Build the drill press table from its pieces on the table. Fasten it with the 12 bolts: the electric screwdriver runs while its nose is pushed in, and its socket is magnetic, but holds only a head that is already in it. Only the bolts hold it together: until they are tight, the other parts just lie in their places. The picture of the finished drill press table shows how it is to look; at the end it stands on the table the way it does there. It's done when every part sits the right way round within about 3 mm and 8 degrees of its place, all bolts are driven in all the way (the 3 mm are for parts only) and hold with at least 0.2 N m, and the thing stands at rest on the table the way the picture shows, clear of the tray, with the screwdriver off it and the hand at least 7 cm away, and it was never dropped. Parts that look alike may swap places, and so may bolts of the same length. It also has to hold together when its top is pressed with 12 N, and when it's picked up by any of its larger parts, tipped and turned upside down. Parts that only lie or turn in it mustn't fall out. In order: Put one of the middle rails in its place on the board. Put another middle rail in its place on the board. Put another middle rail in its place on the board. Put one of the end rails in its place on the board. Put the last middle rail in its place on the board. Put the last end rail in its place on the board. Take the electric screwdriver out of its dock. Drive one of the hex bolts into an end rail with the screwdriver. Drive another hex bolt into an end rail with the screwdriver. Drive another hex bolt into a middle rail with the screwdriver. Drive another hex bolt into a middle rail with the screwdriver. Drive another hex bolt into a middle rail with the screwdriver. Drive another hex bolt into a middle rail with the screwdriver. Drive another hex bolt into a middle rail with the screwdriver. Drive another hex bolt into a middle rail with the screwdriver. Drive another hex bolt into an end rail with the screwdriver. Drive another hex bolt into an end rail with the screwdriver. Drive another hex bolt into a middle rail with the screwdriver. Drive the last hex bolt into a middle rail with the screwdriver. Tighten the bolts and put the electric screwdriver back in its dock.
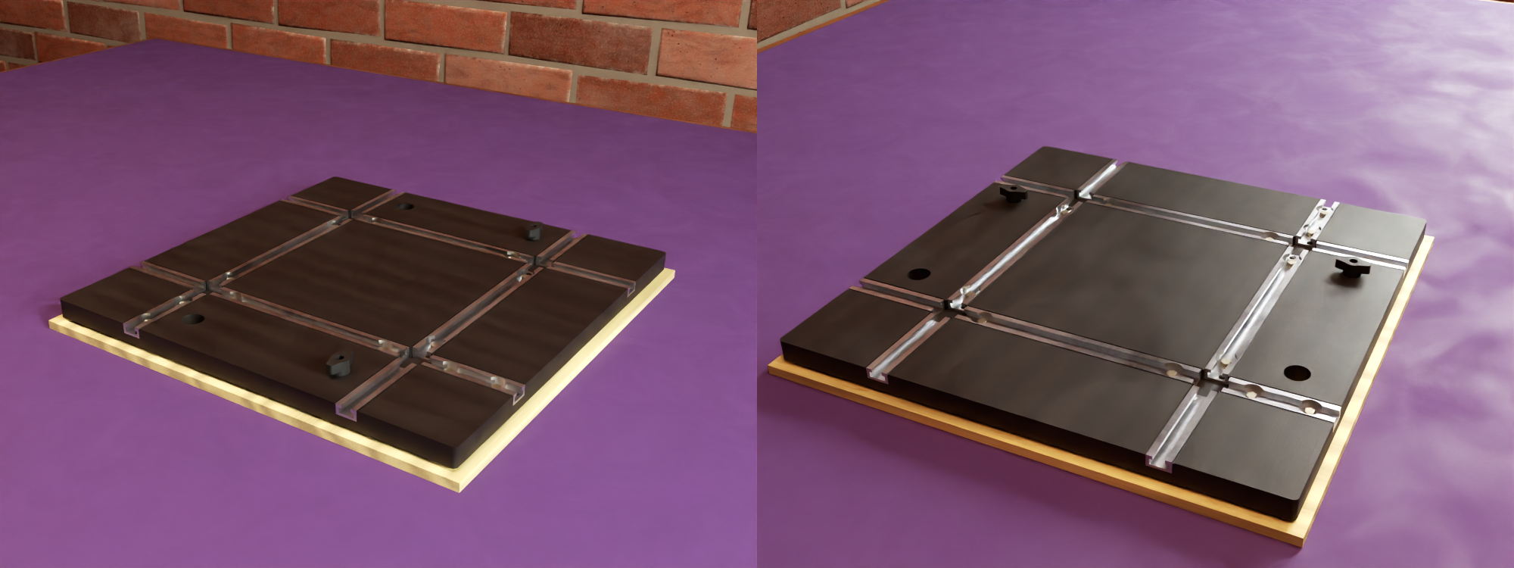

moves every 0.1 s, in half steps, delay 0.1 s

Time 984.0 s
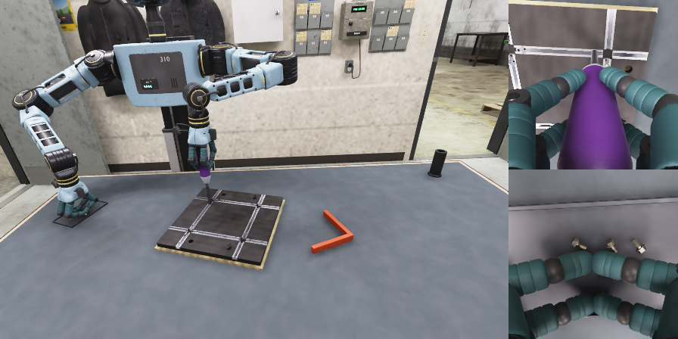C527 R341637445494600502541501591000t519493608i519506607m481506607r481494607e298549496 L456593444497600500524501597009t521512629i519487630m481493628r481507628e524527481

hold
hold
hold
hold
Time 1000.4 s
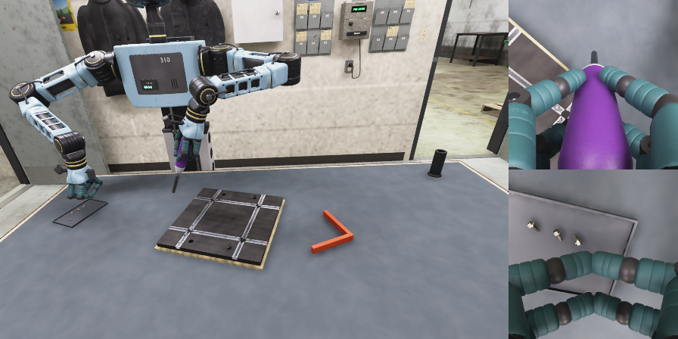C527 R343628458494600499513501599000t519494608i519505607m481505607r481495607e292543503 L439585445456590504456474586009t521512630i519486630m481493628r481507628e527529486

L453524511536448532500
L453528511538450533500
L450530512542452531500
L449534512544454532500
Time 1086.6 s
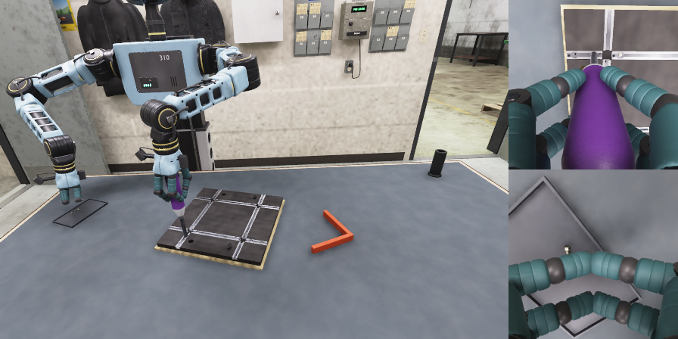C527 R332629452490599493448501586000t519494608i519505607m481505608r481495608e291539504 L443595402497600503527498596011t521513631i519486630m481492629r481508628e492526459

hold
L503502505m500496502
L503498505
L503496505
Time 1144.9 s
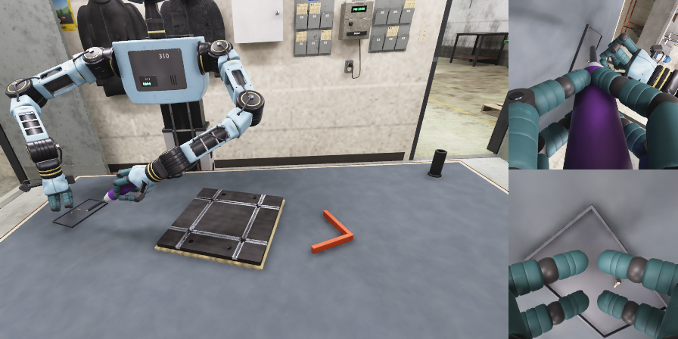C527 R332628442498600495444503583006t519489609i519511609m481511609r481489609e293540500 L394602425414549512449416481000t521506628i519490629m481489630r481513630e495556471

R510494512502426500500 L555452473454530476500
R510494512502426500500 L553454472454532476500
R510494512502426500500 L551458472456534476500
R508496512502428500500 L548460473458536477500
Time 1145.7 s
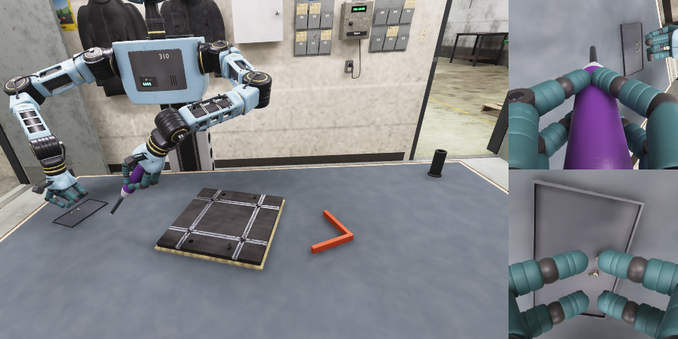C527 R334627445501600497401502512006t519489609i519511609m481511609r481489609e292538500 L411590416436576509434439544000t521506628i519490629m481489630r481513630e501540466

R510496512500426500500 L545470473467544475500e487458483
R509500514500426498500 L545474473467544475500
R509500514500426498500 L543476472468546475500
R508500512500426498500 L542478474471546473500
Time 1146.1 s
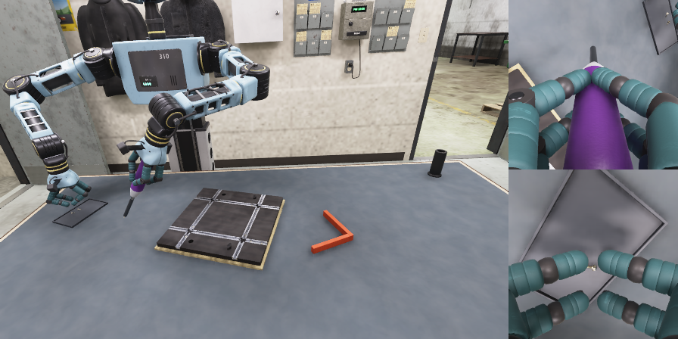C527 R336626446503600498405502470006t519489609i519511609m481511609r481489609e292537500 L419585411450586507441460570000t521506628i519491629m481489630r481513630e500533463

R508498510500426500500 L540480476473548474500
R508498510500428500500 L542482476475550472500
R510500512500428500500 L540486474477550473500
R512500513500426498500 L538488473479550473500
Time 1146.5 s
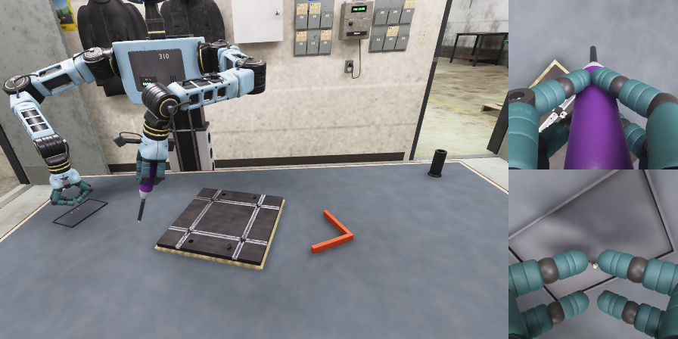C527 R337626447504600500426502433006t519489609i519511609m481511609r481489609e292537500 L426583406465593505459480589000t521506628i519491629m481489630r481513630e497529461

R512500513498426498500e501494494 L536490473481550472500
R510500512498426498500 L534492472483552472500
R510502512498426498500 L534496472486552470500
R510502512498426498500 L534498474490552471500
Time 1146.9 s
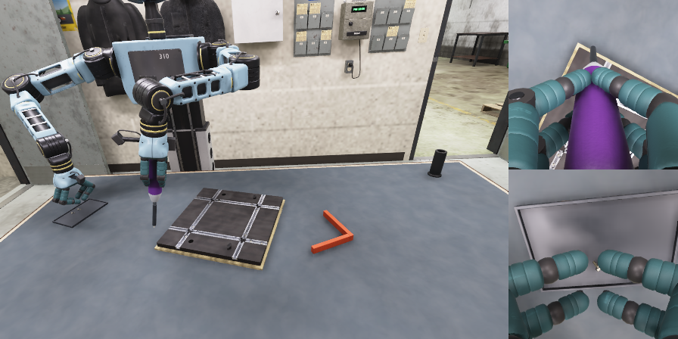C527 R339627449505600501460503408006t519489609i519511609m481511609r481489609e292536500 L432582401481598503485494599000t521506628i519491629m481490630r481513630e493525459

R510502512498428498500 L532502476492550472500
R508504512498432498500 L529506478493546474500
R508508512498438498500 L525510481494540478500
R508514512498448498500 L521516486497530483500
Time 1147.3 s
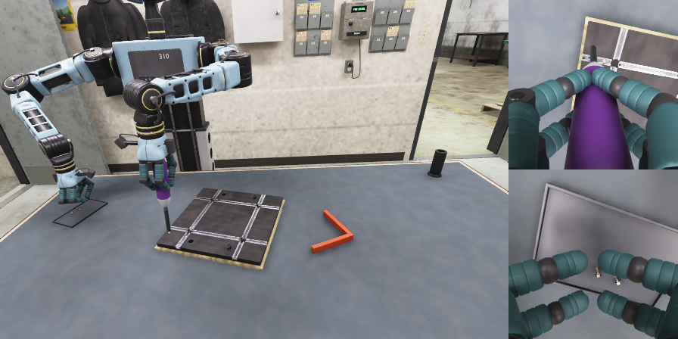C527 R340628450505600502500502400006t519489609i519511609m481511609r481489609e292536500 L437583397497600501512499599000t521506628i519491629m481490630r481513630e487523458

R506520509498458500500 L516522491499522487500e477500495
R505526507500472500500e509508488 L509524498
R503526505500484500500 L504522501
R502520502 L502516502
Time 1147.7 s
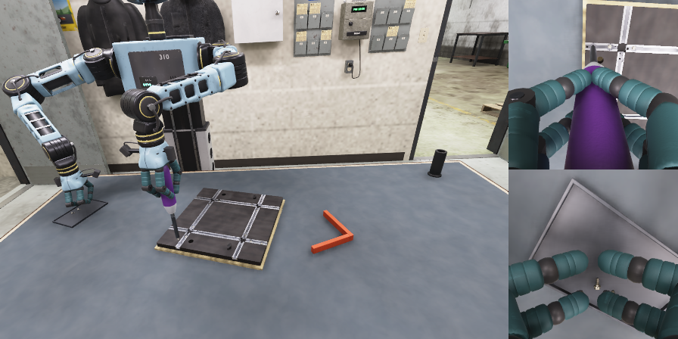C527 R341631451506600503523502403006t519489609i519511609m481511609r481489609e292537499 L440587395504600500524499597000t521506628i519491629m481490630r481513630e483523457

R502516502 L501514504
hold
hold
hold
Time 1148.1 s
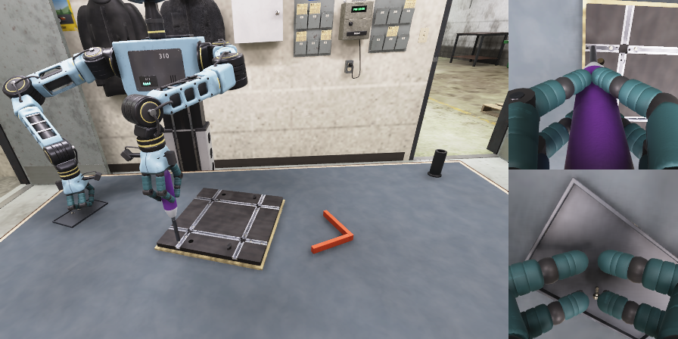C527 R342634451506600503525502403006t519489609i519511609m481511609r481489609e294538498 L440590395504600500524499597000t521506628i519491629m481490630r481513630e483524457

hold
hold
hold
hold
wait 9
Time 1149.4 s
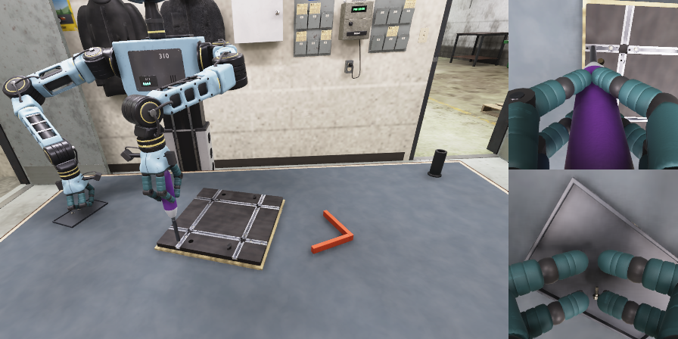C527 R342634451506600503525501403006t519489609i519511609m481511609r481489609e294538498 L440590395504600500524499597000t521506628i519491629m481490630r481513630e483524457

hold
hold
hold
hold
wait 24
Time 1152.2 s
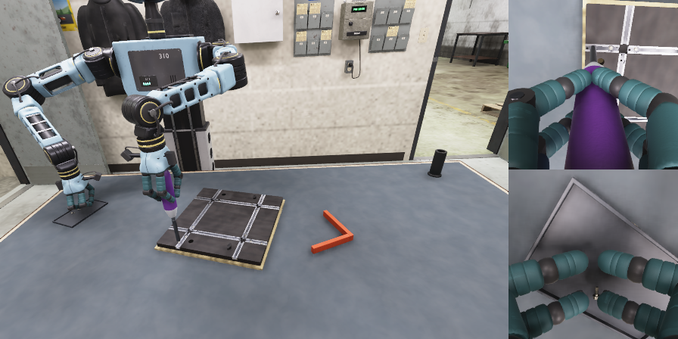C527 R342634451506600503525501403006t519489609i519511609m481511609r481489609e294538498 L440590395504600500524499597000t521506628i519491629m481490630r481513630e483524457

hold
hold
hold
hold
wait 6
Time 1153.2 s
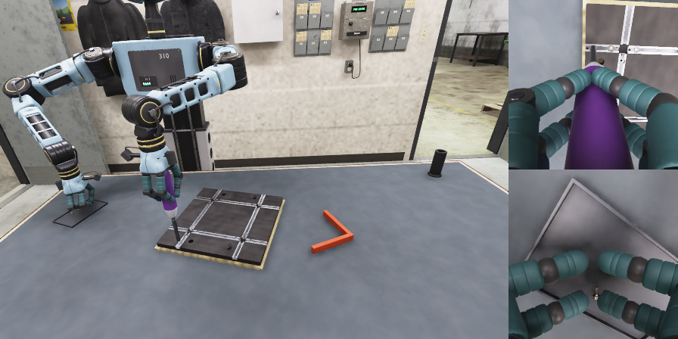C527 R342634451506600503525501403006t519489609i519511609m481511609r481489609e294538498 L440590395504600500524499597000t521506628i519491629m481490630r481513630e483524457

hold
hold
hold
hold
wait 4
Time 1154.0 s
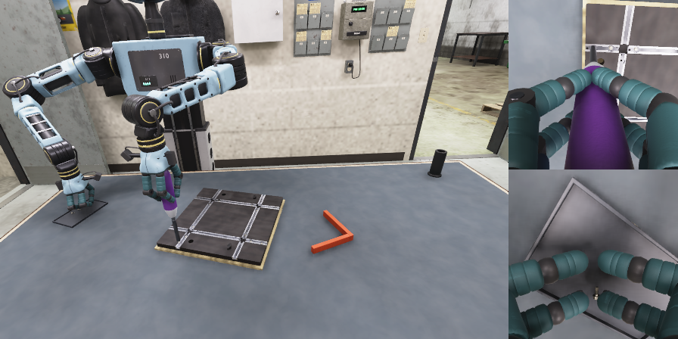C527 R342634451506600503525501403006t519489609i519511609m481511609r481489609e294538498 L440590395504600500524499597000t521506628i519491629m481490630r481513630e483524457

hold
hold
hold
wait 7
R502500500500502500500 L504498503
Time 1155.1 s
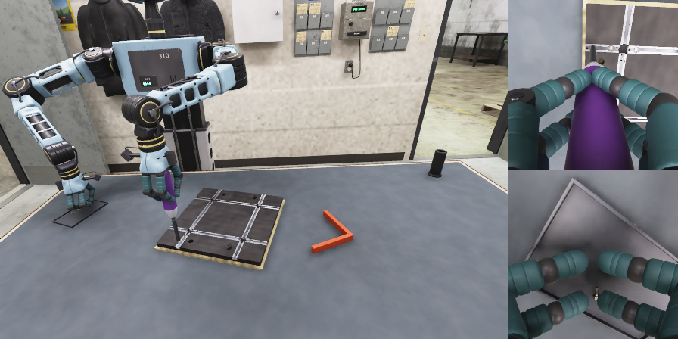C527 R342634451506600503525501403006t519489609i519511609m481511609r481489609e294538498 L440590395504600500524499597000t521506628i519491629m481490630r481513630e483524457

R501502496500510500500 L504500503
R501504494500512500500 L505504503
R503508496500510500500 L504504503
R502510500 L502504502
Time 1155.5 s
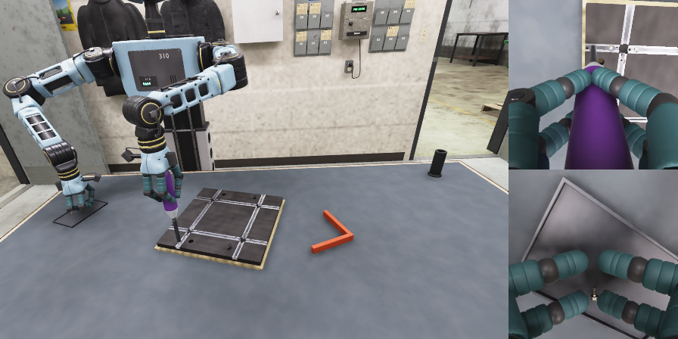C527 R341635450506600503520502402006t519489609i519511609m481511609r481489609e294538497 L440591395504600500524499597000t521506628i519491629m481490630r481513630e483524457

R502510502 L501502504
R500508502 L501500504
R500506502
Rt500501500i500498499m500498499r500502499 L502500502
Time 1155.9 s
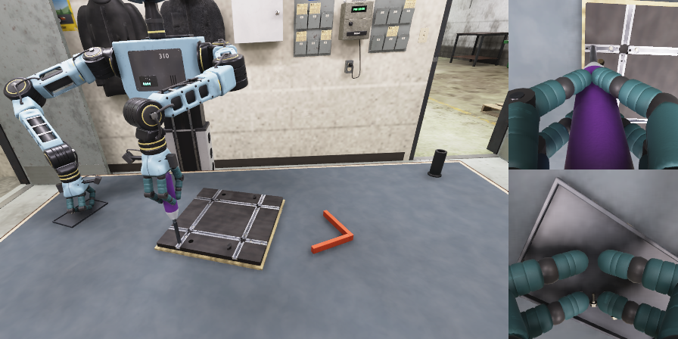C527 R342636450506600503519502402006t519489609i519511609m481511609r481489609e294539497 L440592395504600500524499597000t521506628i519491629m481490630r481513630e483525457

Rt500502499i500496498m500496498r500504498 L502500502
L502502502
Rt500502499i500497498m500497498r500503498 L502502502
Rt500502499i500498499m500498499r500502499 L502504502
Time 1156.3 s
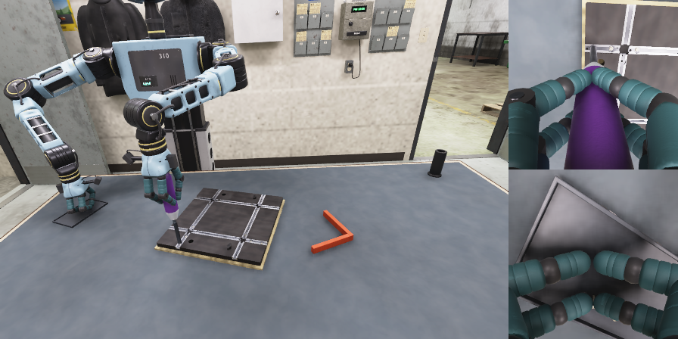C527 R341637450506600503519502402001t519491608i519508608m481508608r481492608e295539497 L440592395504600500524499597000t521506628i519491629m481490630r481513630e483525457

Rr500502499 L504506503
Ri500498500m500498500
Rt500501500 L504506503
L502506502
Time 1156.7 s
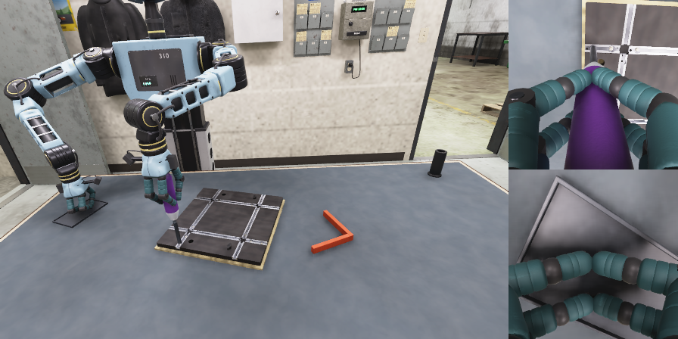C527 R341637450506600503519502402000t519492608i519506607m481506607r481493607e295539497 L440592395504600500524499597000t521506628i519491629m481490630r481513630e483525457

Rr500502500 L501508504
Rt500502500
Ri500498499m500498499 L502504502
Rt500502499
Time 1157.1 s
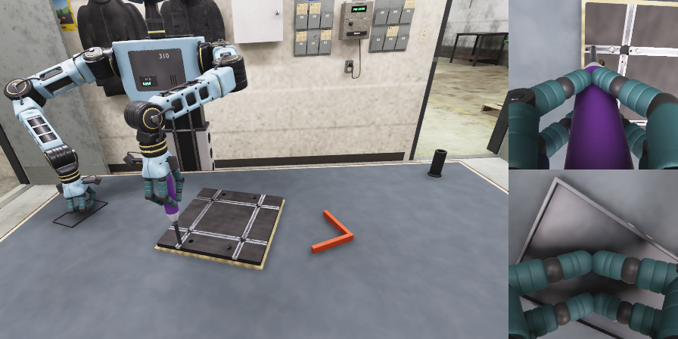C527 R341637450506600503519502402000t519493608i519506608m481506608r481494607e295539497 L440593395504600500524499597000t521506628i519491629m481490630r481513630e483526457

Rr500502499
Rm500498499
hold
hold
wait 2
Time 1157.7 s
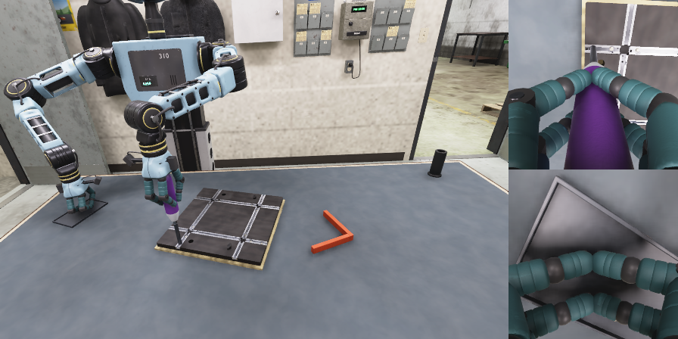C527 R341637450506600503519502402000t519493608i519506608m481505608r481494607e295539497 L440593395504600500524499597000t521506628i519491629m481490630r481513630e483526457

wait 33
Rt500502498i500496498m500497498r500503498 L502502502
Rt500505497i500493496m500494496r500506496 L502504502
Rt500506495i500490493m500491493r500509493 L504506503
L503508505
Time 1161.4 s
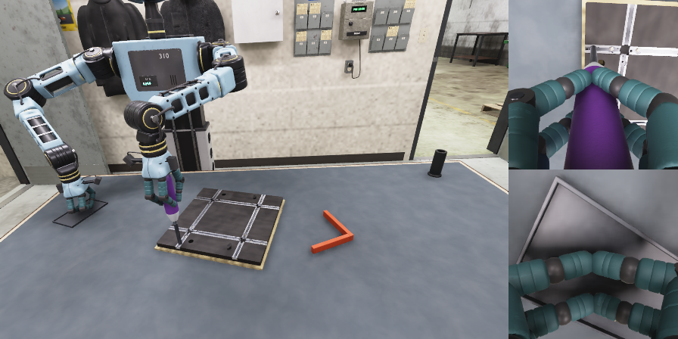C527 R341637450506600503519502402000t519494608i519505607m481505608r481495607e295539497 L440593395504600500524499597000t521506628i519491629m481490630r481513630e482526457

Rt500506496m500490493r500509493 L503510505
L501510504
L502512502
R502500500
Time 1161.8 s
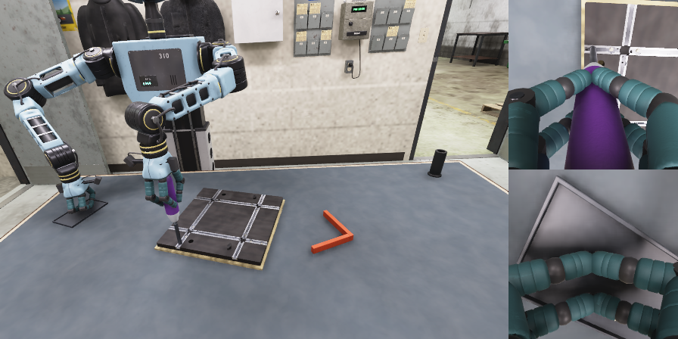C527 R341637450506600503519502402000t519494608i519505607m481505608r481495607e295539497 L440594395504600500524499597000t521506628i519491629m481490630r481513630e483526457

hold
hold
hold
L502508502
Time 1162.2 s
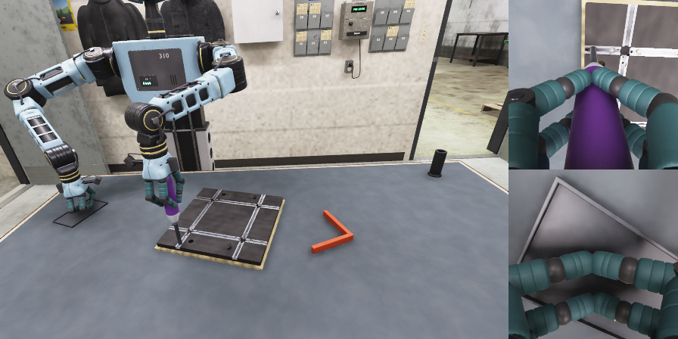C527 R341637450506600503519502402000t519494608i519505607m481505608r481495607e295539497 L440594395504600500524499597000t521506628i519491629m481490630r481513630e482526457

hold
R502496500 L502508502
R500492500
R500486500 L504508503
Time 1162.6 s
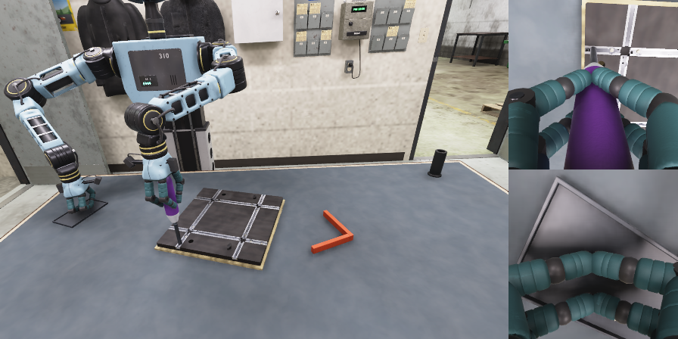C527 R341637450506600503519502402000t519494608i519505607m481505608r481495607e295539497 L440595395504600500524499597000t521506628i519491629m481490630r481513630e482526457

R502480500
R502474500
R502470500
R502470500
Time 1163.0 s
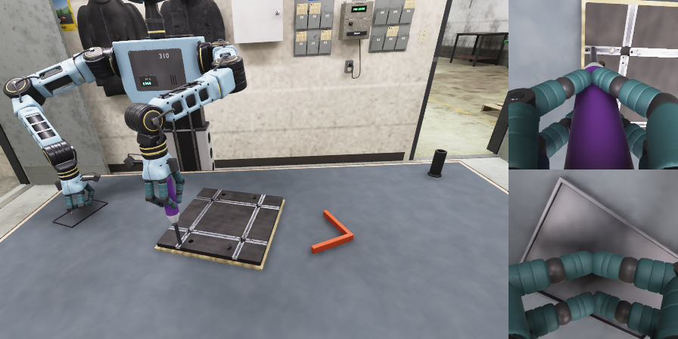C527 R341633450506600503519501402000t519494608i519505607m481505608r481495607e294538497 L440595395504600500524499597000t521506628i519491629m481490630r481513630e482526457

R500472500 L504508503
hold
R502490500
hold
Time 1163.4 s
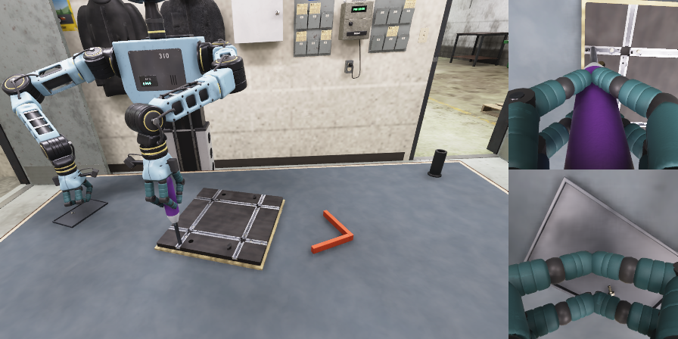C527 R341629450506600503519501402000t519494608i519505607m481505608r481495607e293536499 L440595395504600500524499597000t521506628i519491629m481490630r481513630e482526457

hold
hold
hold
hold
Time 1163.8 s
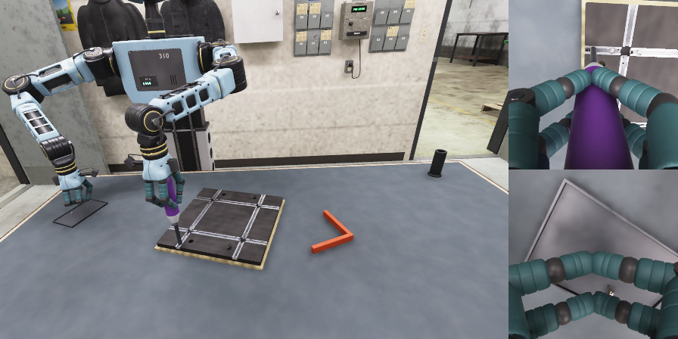C527 R341629450506600503519502402000t519494608i519505607m481505608r481495607e293536499 L440595395504600500524499597000t521506628i519491629m481490630r481513630e482527457

hold
hold
hold
hold
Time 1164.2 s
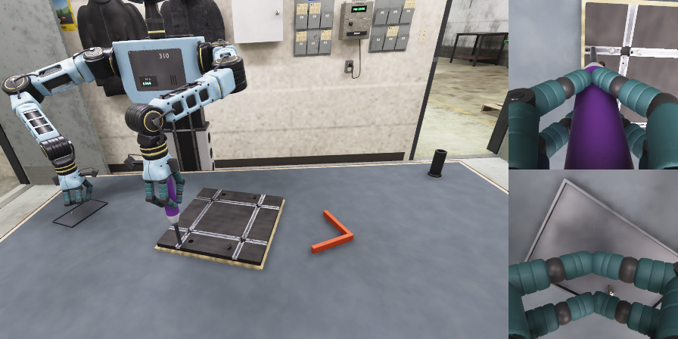C527 R341629450506600503519502402000t519494608i519505607m481505608r481495607e293536499 L440595395504600500524499597000t521506628i519491629m481490630r481513630e482527457

hold
Lt497493497
hold
hold
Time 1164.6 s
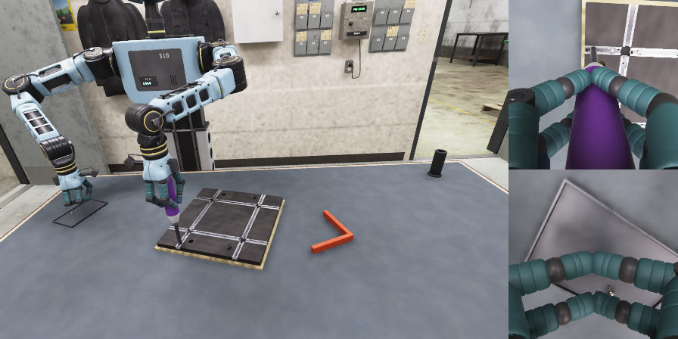C527 R341629450506600503519502402000t519494608i519505607m481505608r481495607e293536499 L440595395504600500524499597000t521506628i519491629m481491630r481514630e482527457

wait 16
Lt497494497i500515493m500517491r500479490
Lt497497499i500510496m500512494r500483493
Lt498499500i500507498m500509496r500487496
Lt498501501i500504499m500507498r500490497
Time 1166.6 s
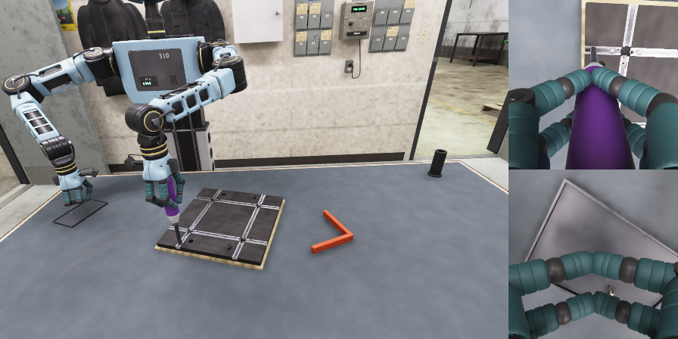C527 R341629450506600503519502402000t519494608i519505607m481505608r481495607e293536499 L440595395504600500524499597000t521506628i519491629m481490630r481514631e482527457

Lt498502501i500502499m500505498r500492497
Lt498502501i500501500m500504499r500493498
Lt498503501m500503499r500494498
Li500500501m500502499r500495498
Lt498503502i500499501r500495499
Lt498503502m500501500r500496499
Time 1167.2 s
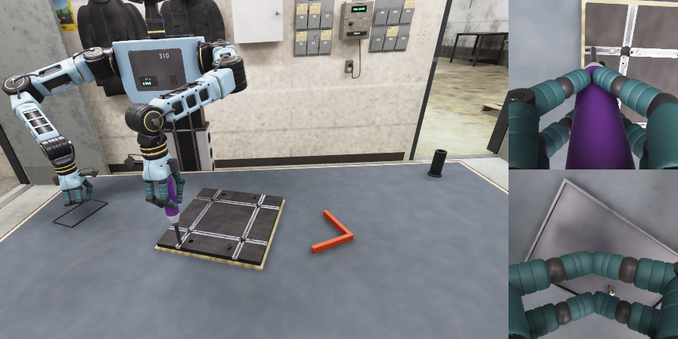C527 R341629450506600503519502402000t519494608i519505607m481505608r481495607e293536499 L440595395504600500524499597001t521507629i519490630m481489630r481515631e482527457

hold
Lt498504501i500498500
Lt498503501i500499500m500502499r500495499
Lt498499499i500506497m500509496r500488496
Lt498494497i500514493m500517492r500480491
Lt498490495i500519490m500522488r500475487
Lr500475488
L502504502i500518491m500521489r500476488
L502498502
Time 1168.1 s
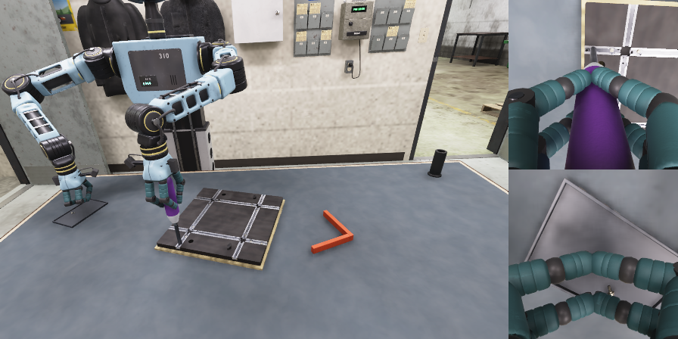C527 R341629450506600503519502402000t519494608i519505607m481505608r481495607e293536499 L440595395504600500524499597000t521506628i519491629m481490630r481514631e482527457

L504490503
L504480503
L504466503
L502450502
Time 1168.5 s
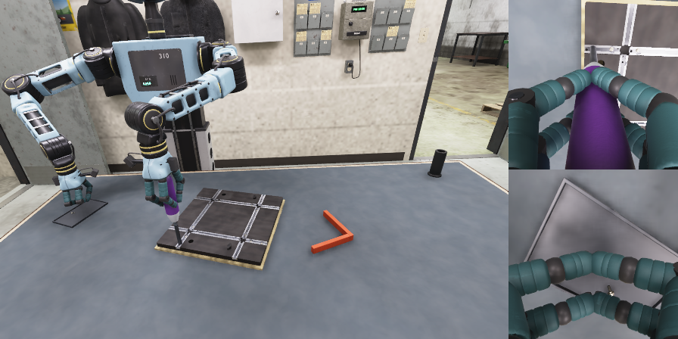C527 R341629450506600503519502402000t519494608i519505607m481505608r481495607e293536499 L441594395504600500524499597000t521506628i519491629m481490630r481514631e483526457

L501446504
L501454504
L504470503
hold
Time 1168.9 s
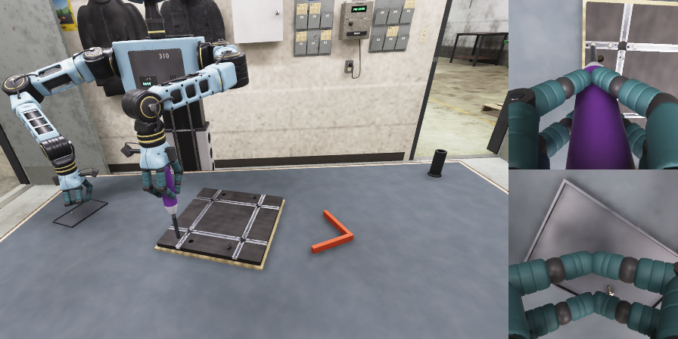C527 R341629450506600503519502402000t519494608i519505607m481505608r481495607e293536499 L440587395504600500524499597000t521506628i519491629m481490630r481514631e484523457

hold
L502496502
hold
hold
hold
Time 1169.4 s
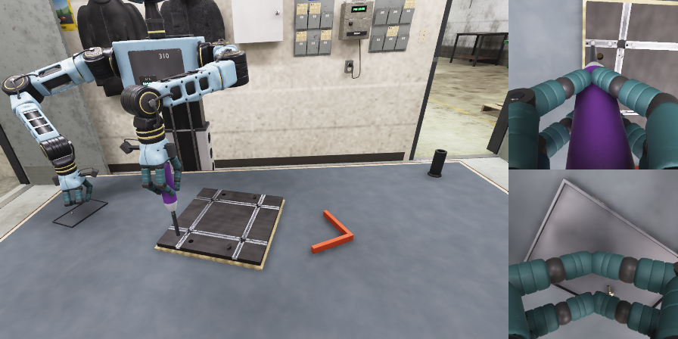C527 R341629450506600503519502402000t519494608i519505607m481505608r481495607e293536499 L441585395504600500524499597000t521506628i519491629m481490630r481514631e484522457

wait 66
R502498502500502500500 L501496504
R501498504500508500500 L500496508500496502500
R501498504500516500500 L497494514501494506500
R501498504500528500500 L494494521501488513500
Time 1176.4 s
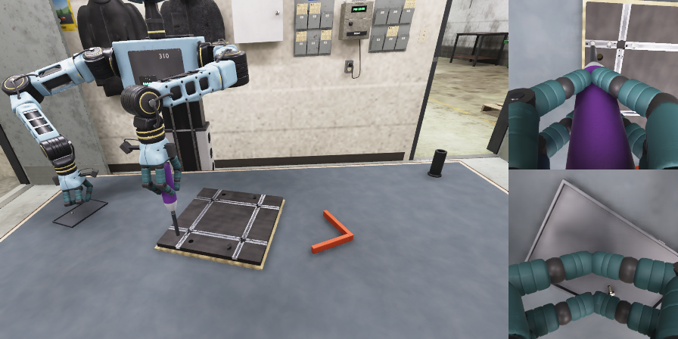C527 R341629450506600503517502401000t519494608i519505607m481505608r481495607e293536499 L441585395504600500523499597000t521506628i519491629m481490630r481514631e484522457

R501498504500538500500 L490492529503482517500
R501498506500552500500 L487492534505476524500
R503496507500560500500 L481492541506472528500
R503496507500566500500 L479494543510470531500
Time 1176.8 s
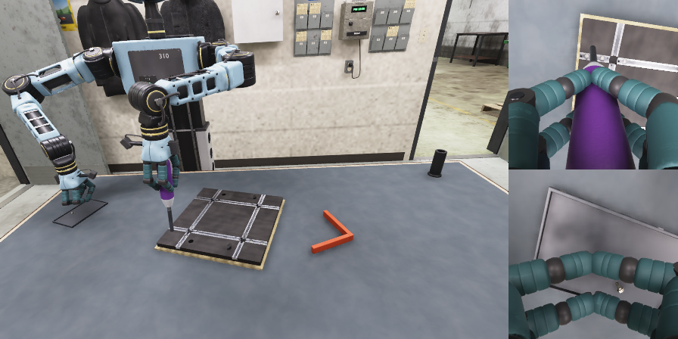C527 R341629451507600502493502400000t519494608i519505607m481505608r481495607e292536500 L438584400493600502513499599000t521506628i519491629m481490630r481514631e490523458

R502498509500570500500 L478494545510470531500
R502498509500572500500 L480498545512470531500
R502498509500572500500 L480502547514470530500
R503498507500570502500 L478504546516470530500
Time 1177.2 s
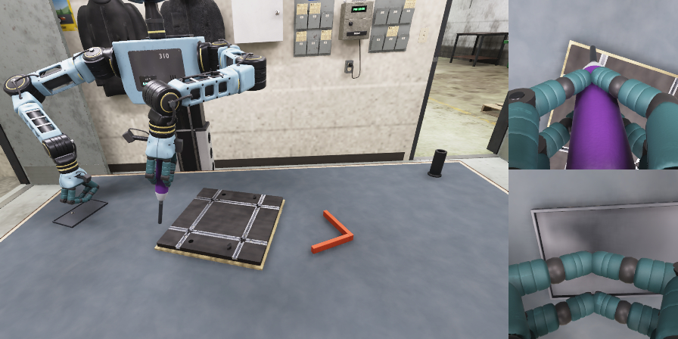C527 R341629452507600499455502411000t519494608i519505607m481505608r481495607e292537501 L434584406476597504496495600000t521506628i519491629m481490630r481514631e498526461

R501498506500570502500 L476506548516470530500e538520522
R501498506500570500500e500500500 L475508550518470530500
R500498508498572500500 L475510550518470530500
R502498509498572500500 L473514550520470531500
